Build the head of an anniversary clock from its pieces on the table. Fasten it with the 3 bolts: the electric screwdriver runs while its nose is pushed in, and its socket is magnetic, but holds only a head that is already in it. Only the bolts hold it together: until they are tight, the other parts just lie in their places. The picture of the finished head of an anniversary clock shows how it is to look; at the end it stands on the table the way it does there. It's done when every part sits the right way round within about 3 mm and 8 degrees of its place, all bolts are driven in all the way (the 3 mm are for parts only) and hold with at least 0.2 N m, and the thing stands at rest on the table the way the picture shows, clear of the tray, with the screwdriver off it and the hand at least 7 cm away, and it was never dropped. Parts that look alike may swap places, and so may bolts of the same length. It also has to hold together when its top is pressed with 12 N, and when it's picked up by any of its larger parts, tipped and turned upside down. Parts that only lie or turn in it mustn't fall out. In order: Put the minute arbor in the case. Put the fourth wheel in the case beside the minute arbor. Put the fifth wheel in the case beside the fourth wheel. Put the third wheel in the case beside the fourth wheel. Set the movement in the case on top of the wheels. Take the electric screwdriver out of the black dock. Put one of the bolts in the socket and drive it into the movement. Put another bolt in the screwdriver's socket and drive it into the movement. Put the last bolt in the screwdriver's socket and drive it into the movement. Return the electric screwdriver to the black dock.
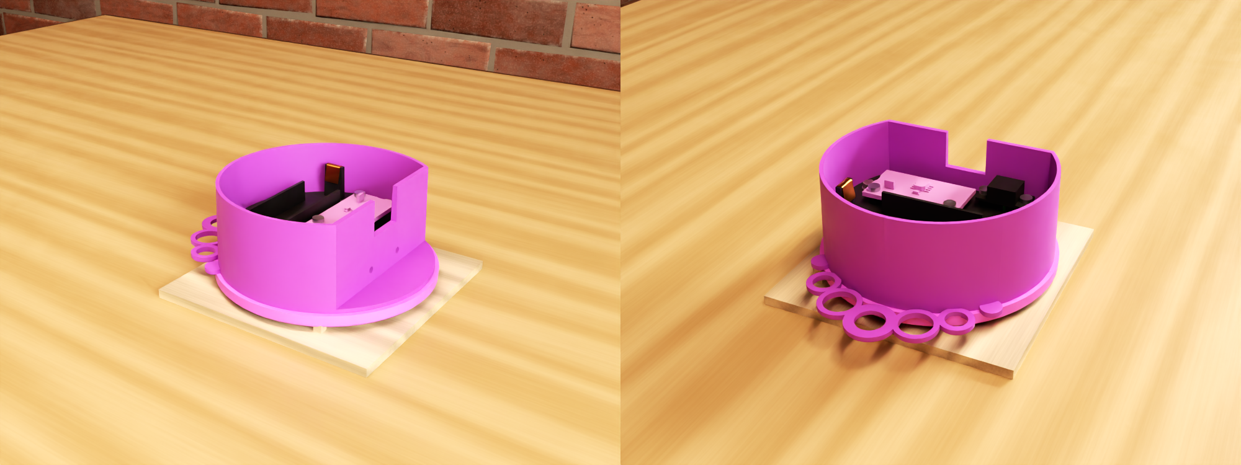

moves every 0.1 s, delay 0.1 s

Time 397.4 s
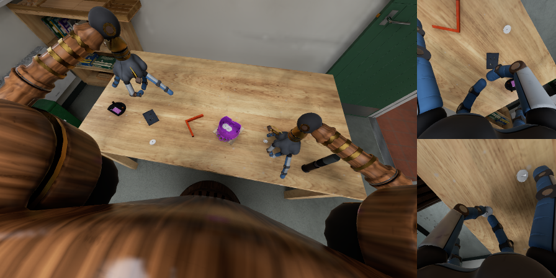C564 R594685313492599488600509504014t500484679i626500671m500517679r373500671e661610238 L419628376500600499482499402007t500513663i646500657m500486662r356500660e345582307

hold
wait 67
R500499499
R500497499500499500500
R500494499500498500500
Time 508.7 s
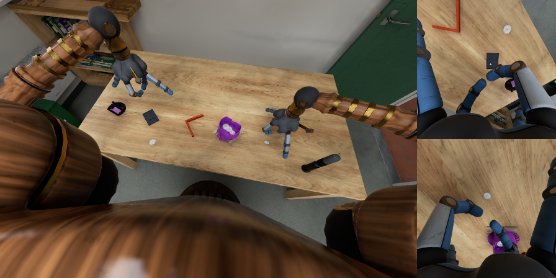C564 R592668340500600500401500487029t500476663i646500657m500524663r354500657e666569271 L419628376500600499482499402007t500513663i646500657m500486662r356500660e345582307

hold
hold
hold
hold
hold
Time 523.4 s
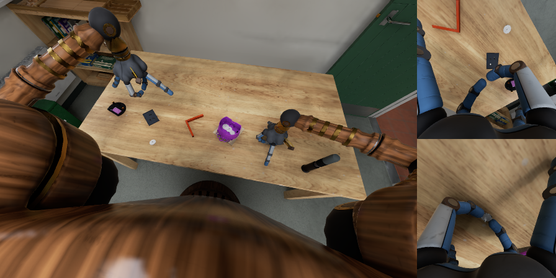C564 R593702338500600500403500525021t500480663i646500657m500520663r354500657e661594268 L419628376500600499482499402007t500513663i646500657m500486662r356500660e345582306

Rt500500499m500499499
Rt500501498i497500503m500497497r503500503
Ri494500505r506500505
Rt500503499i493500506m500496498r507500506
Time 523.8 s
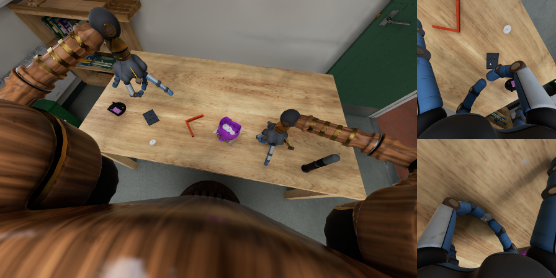C564 R593702338500600500403500525021t500480663i645500659m500520663r355500659e661594268 L419628376500600499482499402007t500513663i646500657m500486662r356500660e345582306

Rm500497499
Ri496500503r504500503
Rm500496498
hold
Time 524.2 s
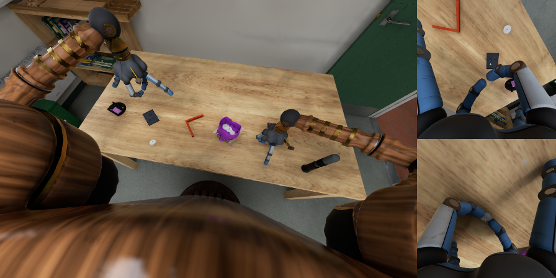C564 R593702338500600500403500525020t500480663i637500665m500520664r363500665e661594268 L419628376500600499482499402007t500513663i646500657m500486662r356500660e345582307

hold
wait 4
Rt500503498i499500501m500494497r501500501
R501498499t500504498i495500504m500493496r505500504
R501496499t500504497i492500505r508500505
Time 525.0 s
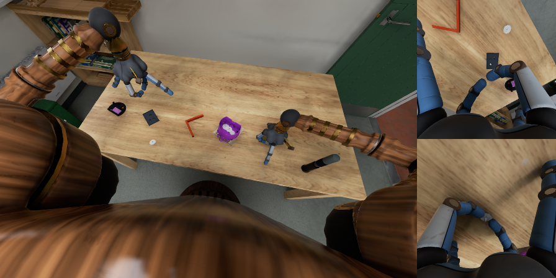C564 R593702338500600500403500525020t500480663i637500665m500520664r364500665e661594268 L419628376500600499482499402007t500513663i646500657m500486662r356500660e345582306

R500492499
R500488499i494500504r506500503
R500482499i493500504r507500504
R500479499i493500504
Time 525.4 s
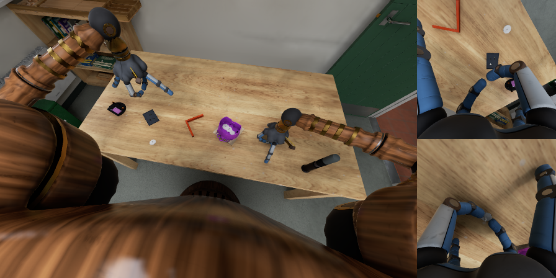C564 R593698338500600500403500525020t500480663i629500670m500520664r372500670e662592268 L419628376500600499482499402007t500513663i646500657m500486662r356500660e345582306

R500482499i496500502r505500503
R500487499i497500501e502490504
R500493499m500493495
hold
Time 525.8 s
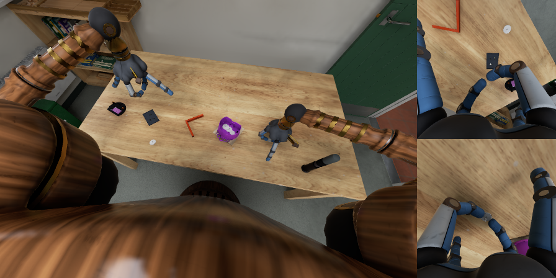C564 R593690338500600500403500525020t500480663i621500674m500520664r378500674e664587268 L419628376500600499482499402007t500513663i646500657m500486662r356500660e345582307

hold
hold
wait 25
Lt500504503m500497503
Lt500522514m500478514
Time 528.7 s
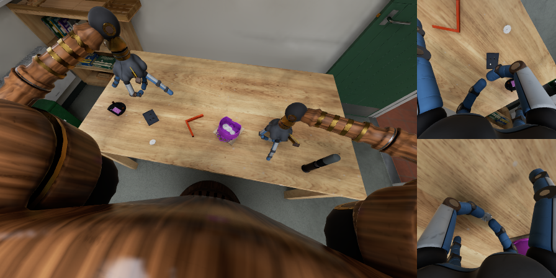C564 R593690338500600500403500525020t500480664i621500674m500520664r378500674e664586268 L419628376500600499482499402008t500513663i646500657m500486663r356500660e345582307

Lt500553521m500451520
Lt500573514m500425515
Lt500567502m500430504
Lt500543495m500452495
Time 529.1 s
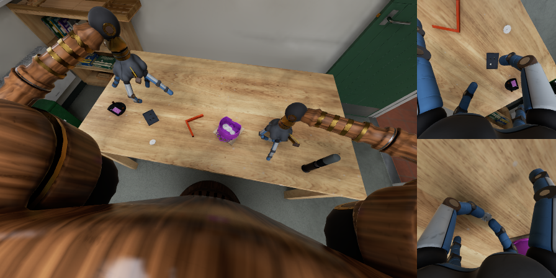C564 R593690338500600500403500525020t500480664i621500674m500520664r378500674e664586268 L419628376500600499482499402135t500579684i646500657m500425685r356500660e345582307

Lm500477494
hold
Lt500503499
hold
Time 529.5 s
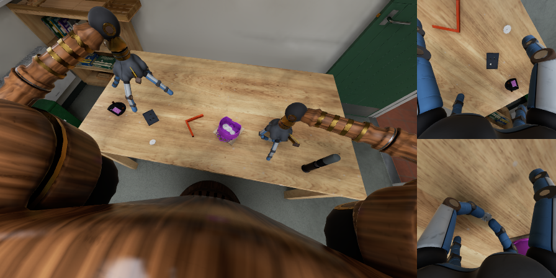C564 R593690338500600500403500525020t500480664i621500674m500520664r378500674e664586268 L419628376500600499482499402195t500609679i646500657m500391679r356500660e345582307

Lt500500499
Lt500499500
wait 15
Rm500494496
hold
hold
hold
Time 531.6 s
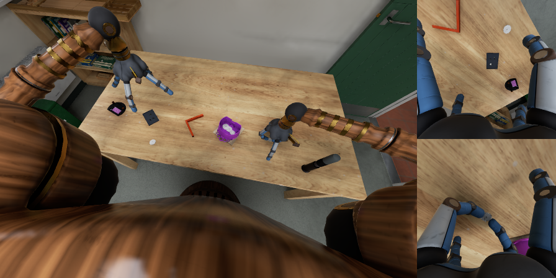C564 R593690338500600500403500525020t500480663i621500674m500520664r378500674e664586268 L419628376500600499482499402195t500610679i646500657m500390679r356500660e345582307

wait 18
Lt500498500m500501500r498500498
R500497499 L504499498500500499500t500493500m500507500e500495502
R500495499 L508499497499500497500t500488500m500512500e499491503
R500489499501501503500 L516499495499499495500t500489500m500512500r497500497e498485503
R500483498502502507500 L524498493499499492500t500492500m500511500e498479503
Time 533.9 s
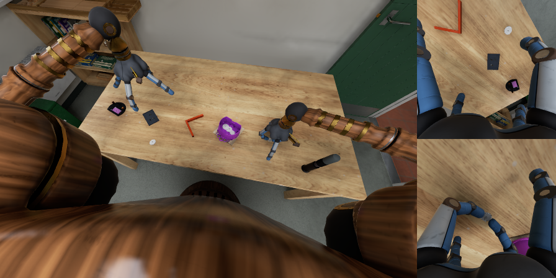C564 R593689338500600500403500524020t500480663i621500674m500520664r378500674e664586268 L420627375502600498482499402184t500602679i646500657m500398679r357500661e345580307

R499474498503503512500 L533496490498498489500t500494500m500511500e500489503
R497468497505503517500 L540496487497497486500t500495500m500512500
R495462498506504522500 L545496486497498484500t500494500m500511500e507524505
R494459497506505526500 L547496487496498483500t500493500m500512500
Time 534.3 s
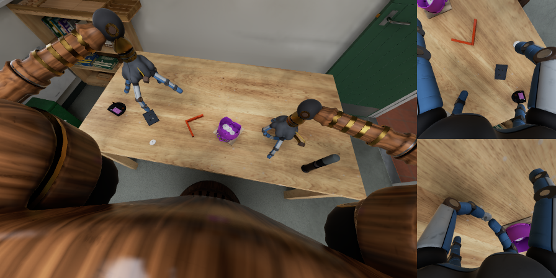C564 R591677337480598506407479528020t500480663i621500674m500520664r378500674e669585250 L437627371520598495485498401157t500591679i646500657m500415679r358500661e346580308

R493457497507506530500 L548496487496498482500t500492500m500512500
R492457498507506532500 L549497487496497482500t500492500m500512500e512532503
R492457498506505532500 L548498486496497483500t500492500m500512500
R492457498505505532500 L548498487496498483500t500492500m500512500
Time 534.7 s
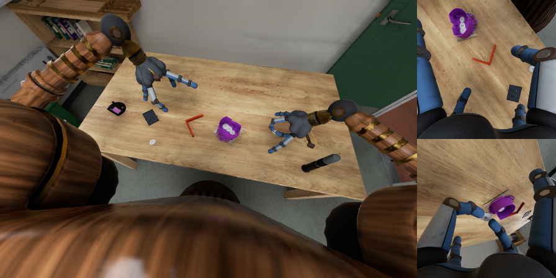C564 R586658337442579518427439532020t500480663i621500674m500520664r378500674e666596226 L458625366543590491489495401132t500581679i646500657m500429679r358500661e350592310

R492457498505504532500 L548498487496498483500t500492500m500512500
R491457498505503533500e474548476 L548498487495498483500t500492500m500512500e518537501
R491459498504503532500 L549498486495498482500t500490500m500512500
R491460499504502531500 L549499486495498482500t500488500m500512500e522539497
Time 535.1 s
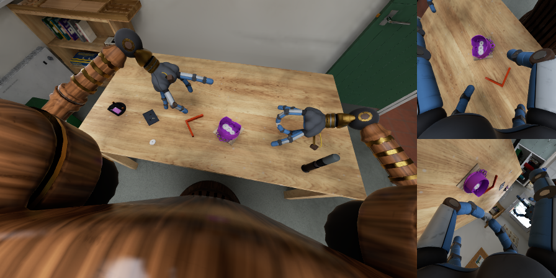C564 R582637337414544527464412530020t500480663i621500674m500520664r378500674e656615214 L480624360564576487490491401107t500570679i646500657m500443679r358500661e358608311

R491465498503501528500 L548499486495498483500t500488500m500512500
R492472498503501523500 L548498486496498483500t500488500m500512500
R494480499502500517500 L548498486495498483500t500487500m500513500
R495487499501499511500e489514503 L548498486495498483500t500487500m500513500e530541491
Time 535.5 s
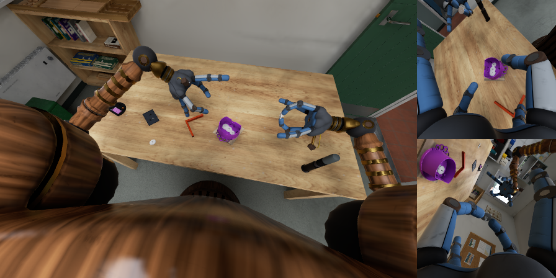C564 R578623337405509531499404526020t500480663i621500674m500520664r378500674e645630212 L502623354581557484490486402077t500555679i646500657m500458679r358500661e369625309

R497493499501500506500 L548499487495498483500t500487500m500513500
L549499487495498483500t500487500m500512500
L550498487495498483500t500487499m500507499e538538487
L550498486495499483500t500487499m500505499
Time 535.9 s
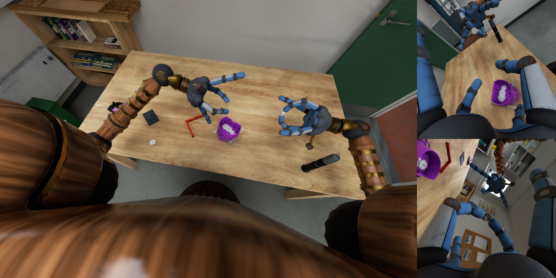C564 R578620337405502531506403525020t500480663i621500674m500520664r378500674e643631212 L524622349592534482488480403045t500537679i646500657m500473680r358500661e384641305

L548499486495499484500t500493500
L547498487495499484500t500498499i497500502m500509497r497500498
L543498488496499486500t500495497i493500506m500516494r501500501e539525486
L540499489496499489500t500489494i492500506m500521490r505500504
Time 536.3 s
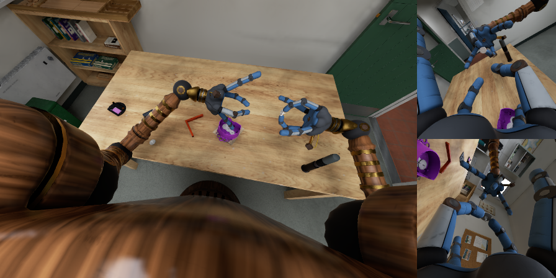C564 R578620337405502531506403525020t500480663i621500674m500520664r378500674e643631212 L545620344598510480483475404028t500528678i644500659m500480677r357500660e402654299

L534500491497499493500t500489494i492500506m500518490r508500506
L529500492499499495500t500492496i492500506r508500506
L522500494i492500505m500505498r508500506
L516500496t500498500i492500505r508500505
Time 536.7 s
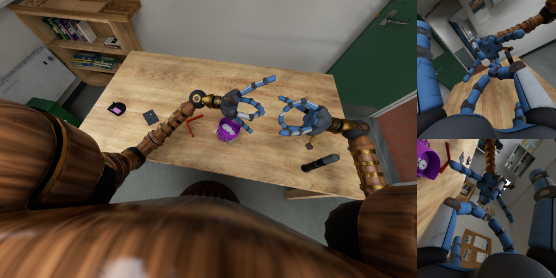C564 R577620337405502531506403525020t500480663i621500674m500520664r378500674e643631212 L560620340598500481481474405000t500516672i635500666m500499668r365500667e412658299

L510500498t500498500i492500505m500502500r508500505
L506500498t500496499i492500504m500503499r506500504
Lt500494499i492500504r507500504
L500499498t500506505i502500499m500482511r498500499
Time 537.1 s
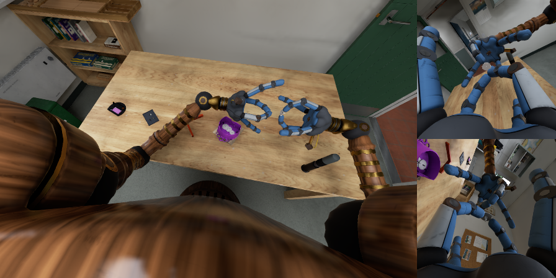C564 R577620337405502531506403525020t500480663i621500674m500520664r378500674e643631212 L564620340598500481482474405000t500516673i624500672m500500668r374500673e414658300

Lt500500504i520500487r483500488
Lt500500503
Li513500491
Li507500495r492500493
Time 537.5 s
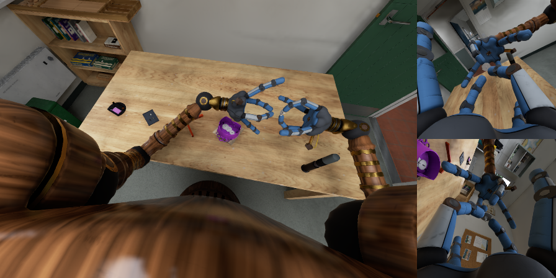C564 R577620337405502531506403525020t500480663i621500674m500520664r378500674e643632212 L565620340598500481482474405013t500516678i640500662m500484679r360500663e414658300

Lt500501501i504500497
Li502500498
hold
Li501500499
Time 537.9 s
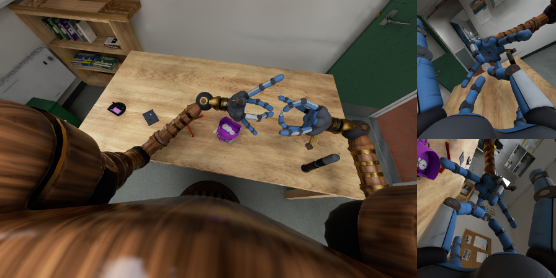C564 R577620337405502531506403525020t500480663i621500674m500520664r378500674e643632212 L565620340598500481482474405015t500517679i645500658m500483679r355500658e414658300

hold
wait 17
Rm499493496
hold
hold
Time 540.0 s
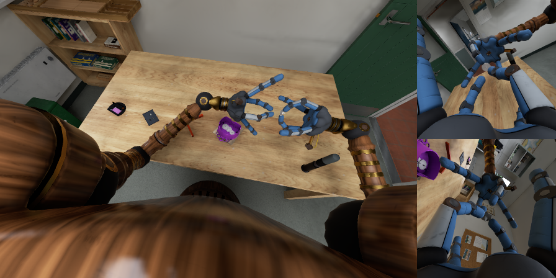C564 R577620337405502531506403525020t500480663i621500674m499520664r378500674e643632212 L565620340598500481482474405015t500517679i646500657m500483679r354500658e414658300

hold
Rm501493496
hold
hold
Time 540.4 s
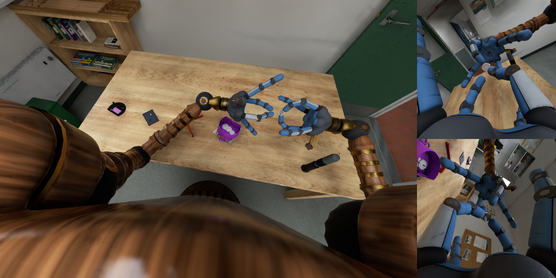C564 R577620337405502531506403525020t500480663i621500674m500520664r378500674e643632212 L565620340598500481482474405015t500517679i646500657m500483679r354500658e414658300

hold
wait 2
Rm500493495
hold
hold
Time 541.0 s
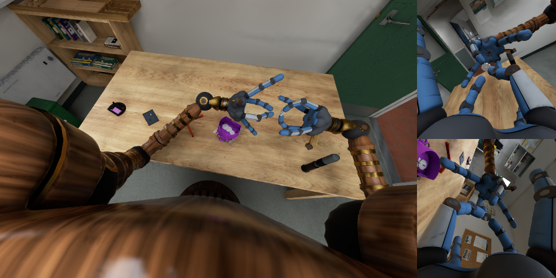C564 R577620337405502531506403525020t500480663i621500674m500520664r378500674e643632212 L565620340598500481482474405015t500517679i646500657m500483679r354500658e414658300

L502499499
L507499498500501500500
L511499497e505496513
L512499497500501500500
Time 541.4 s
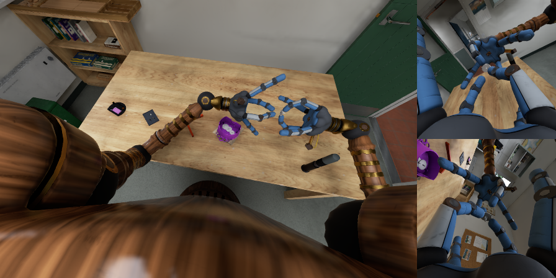C564 R577620337405502531506403525020t500480663i621500674m500520664r378500674e643631212 L568620339598500480481474405015t500517679i646500657m500483679r354500658e416657303

L510499498500501500500
L508500498500501500500
L504500498
hold
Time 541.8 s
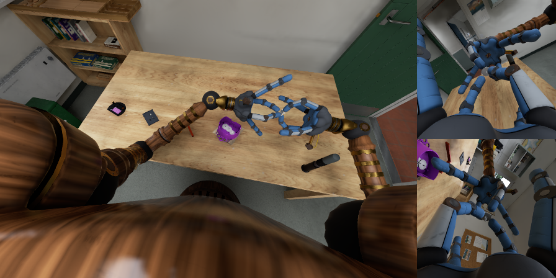C564 R577620337405502531506403525020t500480663i621500674m500520664r378500674e643631212 L572620338598501479479474406015t500517679i646500657m500483679r354500658e418656306

L499498499500500500500
hold
hold
hold
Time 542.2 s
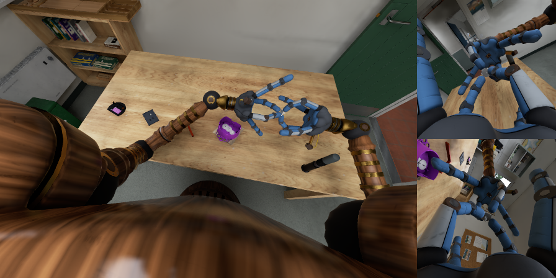C564 R577620337405502531506403525020t500480663i621500674m500520664r378500674e643631212 L572620339598501478479474406015t500517679i646500657m500483679r354500658e418656307

L498500499
hold
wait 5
Rm501493495
hold
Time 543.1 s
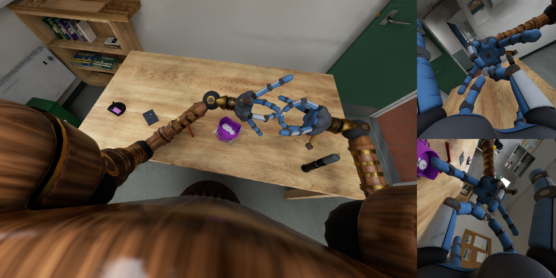C564 R577620337405502531506403525020t500480663i621500674m500520664r378500674e643631212 L572620339598501479479474406015t500517679i646500657m500483679r354500658e418656306

hold
hold
hold
Rm499493495
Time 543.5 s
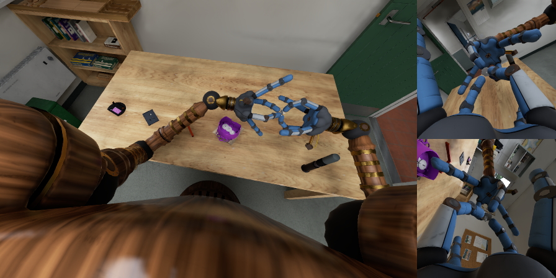C564 R577620337405502531506403525020t500480663i621500674m501520664r378500674e643631212 L572620339598501478479474406015t500517679i646500657m500483679r354500658e418656306

hold
hold
hold
Rm500494496
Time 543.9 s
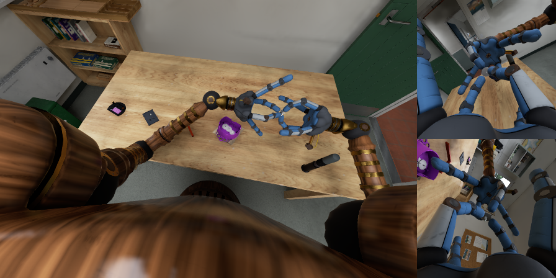C564 R577620337405502531506403525020t500480663i621500674m500520664r378500674e643631212 L572620339598501479479474406015t500517679i646500657m500483679r354500658e418656306

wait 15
Rm501494496
hold
hold
hold
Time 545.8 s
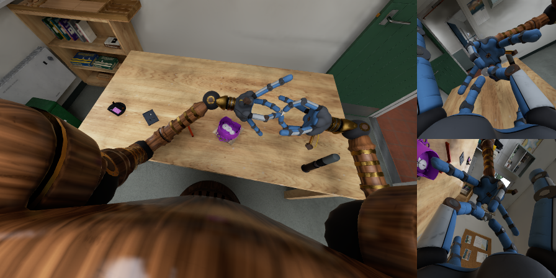C564 R577620337405502531506403525020t500480663i621500674m501520664r378500674e643631212 L572620339598501478479474406015t500517679i646500657m500483679r354500658e418656306

Rm499494496
hold
hold
hold
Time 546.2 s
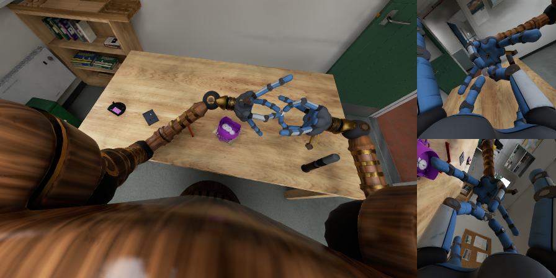C564 R577620337405502531506403525020t500480663i621500674m500520664r378500674e643631212 L572620339598501479479474406015t500517679i646500657m500483679r354500658e418656306

hold
hold
Rm501494496
hold
hold
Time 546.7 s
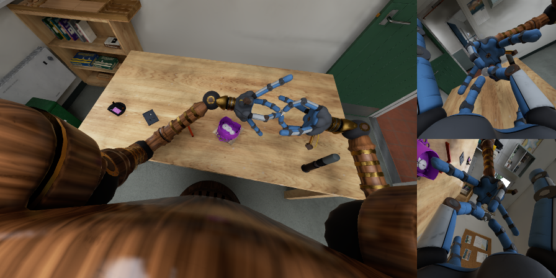C564 R577620337405502531506403525020t500480663i621500674m500520664r378500674e643631212 L572620339598501479479474406015t500517679i646500657m500483679r354500658e418656306

Rm500494496
hold
L500499499
Rm499494496 L502499499
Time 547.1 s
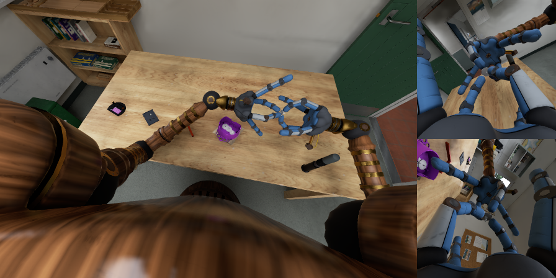C564 R577620337405502531506403525020t500480663i621500674m501520664r378500674e643631212 L572620338598501478479474406015t500517679i646500657m500483679r354500658e418656306

L503499498
L503499498
L502500498
hold
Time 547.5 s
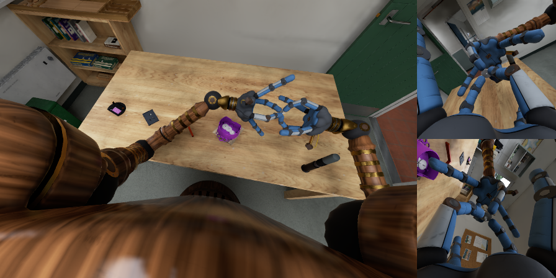C564 R577620337405502531506403525020t500480663i621500674m500520664r378500674e643631212 L574620338598501479479474406015t500517679i646500657m500483679r354500658e419656307

Rm501494496
hold
hold
hold
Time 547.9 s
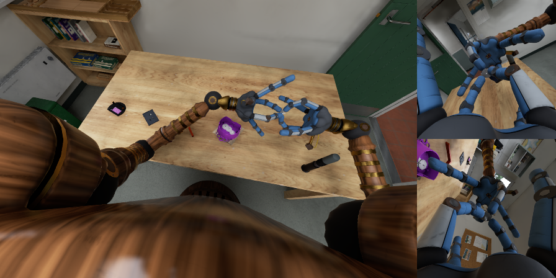C564 R577620337405502531506403525020t500480663i621500674m500520664r378500674e643631212 L574620338598501479480474406015t500517679i646500657m500483679r354500658e419656307

Lm500499500
hold
Lt500495500m500505500
hold
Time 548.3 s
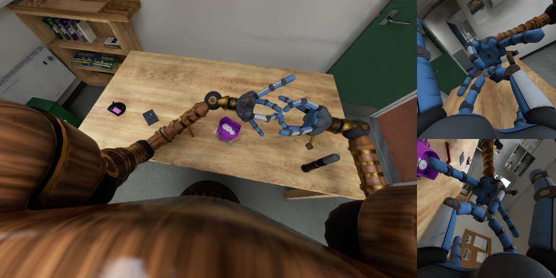C564 R577620337405502531506403525020t500480663i621500674m500520664r378500674e643631212 L574620338598501479479474406014t500516679i646500657m500483679r354500658e419656307

Lt500494500m500506500
Lt500499500m500507499
Lt500498499m500503498
Lt500495497i495500504m500508495r504500504
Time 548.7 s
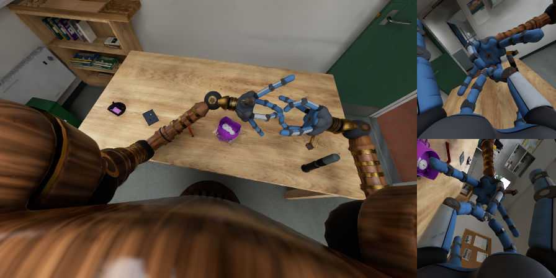C564 R578620337405502531506403525020t500480663i621500674m501520664r378500674e643631212 L573620338598501479480474406007t500513680i646500657m500487680r354500658e419656307

Rm499493496 Li493500506r507500506
Li492500506r508500506
Li492500506r507500505
Li492500506r507500505
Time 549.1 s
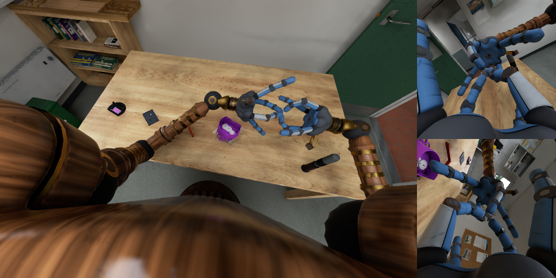C564 R578620337405502531506403525020t500480663i621500674m500520664r378500674e643631212 L574620338598501479480474406007t500513680i637500664m500486680r363500665e419656307

Rt500503498m500496497 Li493500505r508500505
Rt500501500m500499500 Li493500505r508500505
Rt500499500m500501500 Li494500504r506500504
Rt500498500m500502500
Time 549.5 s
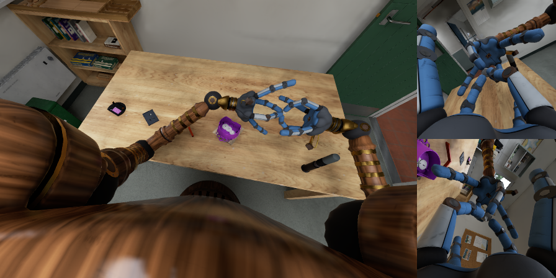C564 R578620337405502531506403525021t500480663i621500674m500520663r378500674e643631212 L574620338598501479480474406007t500513680i629500670m500486680r372500670e419656307

Rt500497500m500503500
Rt500497500m500503500
Rt500495500i507500496m500505500r493500496
Rt500497500i516500491r485500491
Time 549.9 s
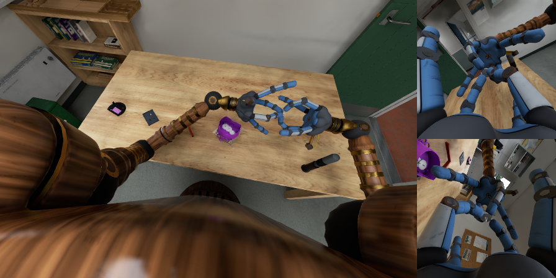C564 R577620337405502531506403525027t500477663i621500674m500523663r378500674e643631212 L574620338598501478479474406007t500513680i627500671m500486680r373500672e419656307

Ri519500488m500502500r482500488 Li499500500
Ri515500489r485500489
Ri510500492r490500492
Rr494500495
